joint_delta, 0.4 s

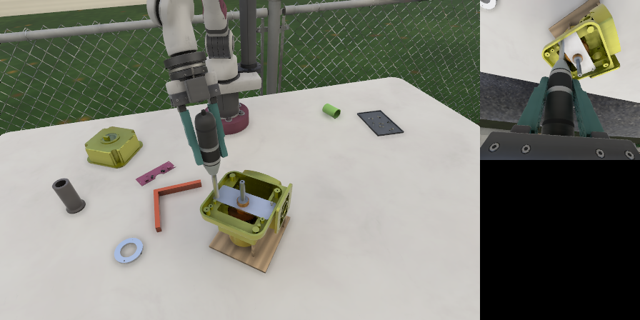R joints 18 21 94 4 52 -54, 482 -104 249, 41 10 -91, -20 98 1, 36. Camera 866 -125 561, -74 15 -65, 22 97 -4

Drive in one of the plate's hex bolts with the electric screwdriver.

R500504501503495498490
